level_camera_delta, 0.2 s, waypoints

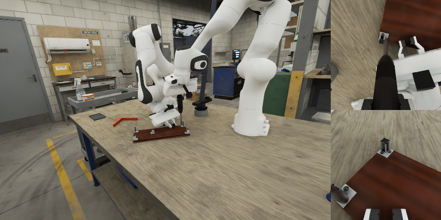R 17 377 879, 56 55 -62, -74 0 -67, 14. L 70 217 893, -9 96 26, -92 2 -38, 28. Camera 1168, -2 30 95, 100 7 0

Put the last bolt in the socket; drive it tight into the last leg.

R500503501501500500500 L501504501499501500472
